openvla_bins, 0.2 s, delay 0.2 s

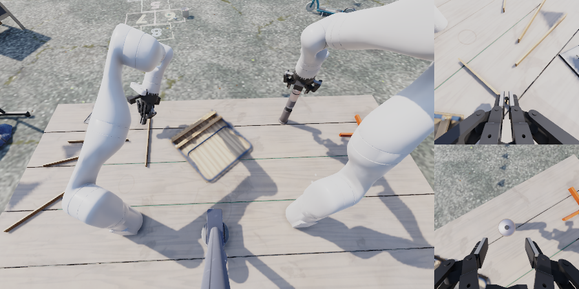R 334 -235 799, 20 16 97, 88 40 -25, 63. L -347 -120 916, -38 82 44, -72 -55 41, 6. Camera 811, 0 -52 -85

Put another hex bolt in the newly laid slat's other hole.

128 128 128 128 128 128 187 164 126 129 122 131 170 10
